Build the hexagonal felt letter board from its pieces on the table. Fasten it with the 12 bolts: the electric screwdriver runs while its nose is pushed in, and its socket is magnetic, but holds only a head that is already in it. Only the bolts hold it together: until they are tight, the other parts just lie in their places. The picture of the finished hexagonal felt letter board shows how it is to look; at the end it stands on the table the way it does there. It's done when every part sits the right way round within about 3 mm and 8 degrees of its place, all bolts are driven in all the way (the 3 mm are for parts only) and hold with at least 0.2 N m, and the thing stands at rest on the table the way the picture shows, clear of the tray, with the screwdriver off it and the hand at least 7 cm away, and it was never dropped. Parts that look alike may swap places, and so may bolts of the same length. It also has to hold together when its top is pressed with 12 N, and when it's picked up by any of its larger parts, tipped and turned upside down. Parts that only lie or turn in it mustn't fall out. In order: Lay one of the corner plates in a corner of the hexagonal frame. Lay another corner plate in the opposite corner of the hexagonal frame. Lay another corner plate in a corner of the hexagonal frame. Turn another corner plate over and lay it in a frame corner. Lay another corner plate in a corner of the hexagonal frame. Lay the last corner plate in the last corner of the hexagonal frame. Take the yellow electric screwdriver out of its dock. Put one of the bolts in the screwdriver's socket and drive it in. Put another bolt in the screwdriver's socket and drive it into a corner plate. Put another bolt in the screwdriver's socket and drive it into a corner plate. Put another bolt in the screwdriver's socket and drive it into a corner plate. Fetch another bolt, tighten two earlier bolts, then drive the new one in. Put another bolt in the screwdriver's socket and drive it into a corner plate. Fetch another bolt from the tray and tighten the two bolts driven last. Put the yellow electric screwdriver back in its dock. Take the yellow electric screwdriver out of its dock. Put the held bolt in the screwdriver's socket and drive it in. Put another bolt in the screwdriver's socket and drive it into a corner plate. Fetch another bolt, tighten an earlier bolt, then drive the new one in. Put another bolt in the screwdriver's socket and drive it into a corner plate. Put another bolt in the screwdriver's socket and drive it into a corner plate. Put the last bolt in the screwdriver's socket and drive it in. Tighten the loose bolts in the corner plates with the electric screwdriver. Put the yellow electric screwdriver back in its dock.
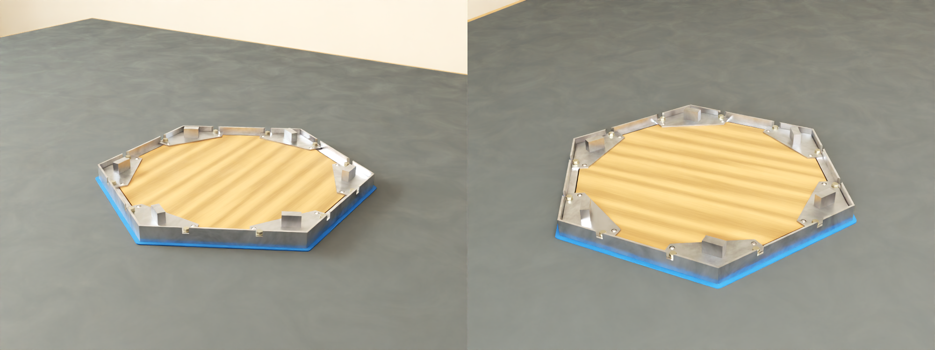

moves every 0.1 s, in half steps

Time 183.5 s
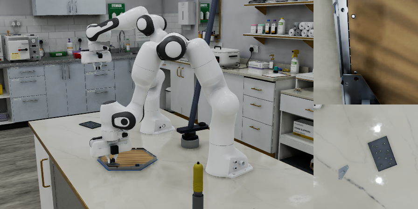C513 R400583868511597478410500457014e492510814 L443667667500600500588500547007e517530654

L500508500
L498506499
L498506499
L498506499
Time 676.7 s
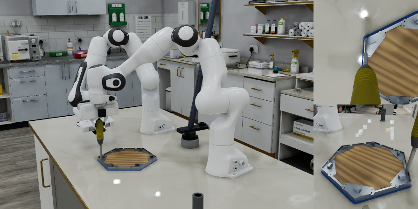C513 R425649736562526426423499436002e436528806 L427628686500600500585500553034e536528693

hold
hold
hold
hold
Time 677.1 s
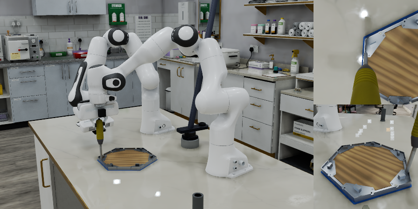C513 R425649736562526426423499436002e436528806 L427628686500600500585500553034e536528693

hold
hold
hold
hold
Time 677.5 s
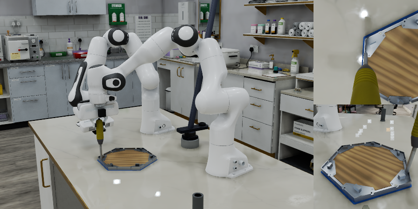C513 R425649736562526426423499436002e436528806 L427628686500600500585500553034e536528693

L500500500
L500502500
L499506502
L499512502
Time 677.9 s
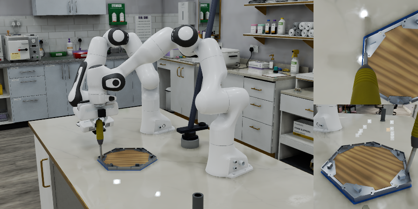C513 R425649736562526426423499436002e436528806 L427628686501600500585500553034e536529693

L500508500
L500500500
L502496501
L502498501
